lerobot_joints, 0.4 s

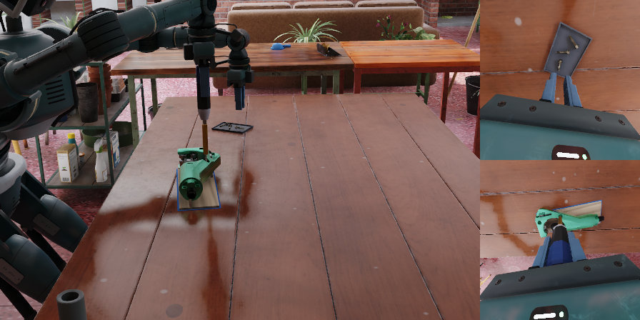R joints 116 17 -98 75 -66 96 -133, 498 -60 241, 0 0 -100, 17 -98 0, 31. L joints 94 47 -96 62 94 -89 -1, 572 385 83, 0 0 -100, 28 96 0, 16. Torso joints 267. Base. Camera 631 -1541 591, -3 94 -34, 100 2 -2
{"right_j1.pos": 115.8, "right_j2.pos": 17.1, "right_j3.pos": -98.5, "right_j4.pos": 75.1, "right_j5.pos": -65.9, "right_j6.pos": 95.8, "right_j7.pos": -132.5, "right_grip.pos": 29, "left_j1.pos": 94.2, "left_j2.pos": 47.0, "left_j3.pos": -96.0, "left_j4.pos": 61.9, "left_j5.pos": 93.9, "left_j6.pos": -88.6, "left_j7.pos": -1.2, "left_grip.pos": 14, "t1.pos": 266.9, "forward.pos": 0.0, "left.pos": 0.0, "turn_left.pos": 0.0}

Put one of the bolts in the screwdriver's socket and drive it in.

{"right_j1.pos": 115.4, "right_j2.pos": 17.2, "right_j3.pos": -98.6, "right_j4.pos": 75.5, "right_j5.pos": -66.1, "right_j6.pos": 95.4, "right_j7.pos": -132.3, "right_grip.pos": 0, "left_j1.pos": 94.2, "left_j2.pos": 46.9, "left_j3.pos": -96.0, "left_j4.pos": 61.8, "left_j5.pos": 93.9, "left_j6.pos": -88.6, "left_j7.pos": -1.3, "left_grip.pos": 14, "t1.pos": 266.8, "forward.pos": 0.0, "left.pos": -0.3, "turn_left.pos": 0.0}
